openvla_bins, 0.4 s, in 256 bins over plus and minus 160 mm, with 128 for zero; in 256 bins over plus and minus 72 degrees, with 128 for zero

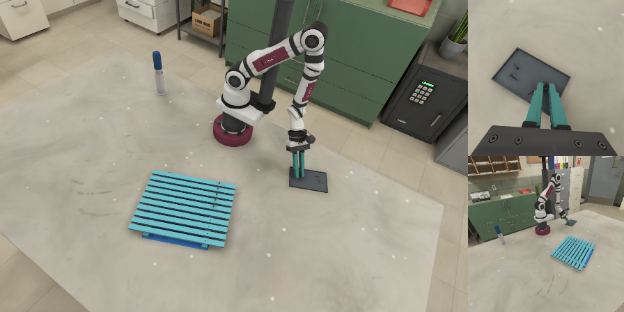R 253 70 1142, 10 96 27, -95 17 -26, 11. Camera 902, 9 -65 -75

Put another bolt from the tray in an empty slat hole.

128 128 129 128 128 128 1
